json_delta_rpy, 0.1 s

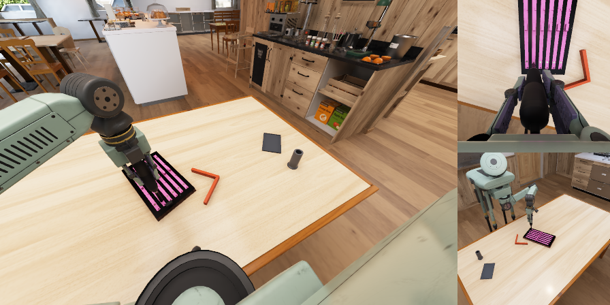R 579 66 182, 0 0 -100, 36 -93 0, 31. Base. Head -26 45. Camera 229 -36 550, 63 -31 -71, -44 -90 0

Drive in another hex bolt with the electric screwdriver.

{"arm": {"position": {"x": -1.4, "y": -0.7, "z": 0.3}, "grip": 0.00}}
